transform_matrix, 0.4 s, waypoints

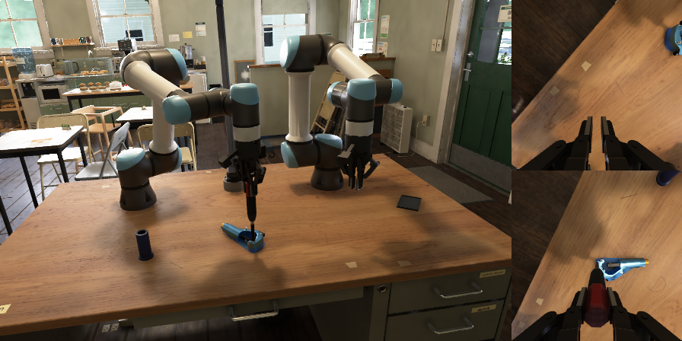R 524 16 235, 1 0 -100, -87 -50 -1, 27. L 554 334 231, 1 0 -100, -72 -69 -1, 12. Camera 1472 -83 659, -92 12 -37, 14 99 -4
right matrix: 0.500 -0.866 0.005 0.524 -0.866 -0.500 0.003 0.016 0.000 -0.006 -1.000 0.235; gripper: 0.027
left matrix: 0.690 -0.723 0.011 0.554 -0.723 -0.690 -0.001 0.334 0.009 -0.007 -1.000 0.231; gripper: 0.012

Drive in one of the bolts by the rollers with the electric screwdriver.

right matrix: 0.500 -0.866 0.007 0.521 -0.866 -0.500 0.005 0.016 -0.001 -0.008 -1.000 0.236; gripper: 0.000
left matrix: 0.690 -0.724 0.012 0.554 -0.724 -0.690 -0.001 0.334 0.009 -0.008 -1.000 0.231
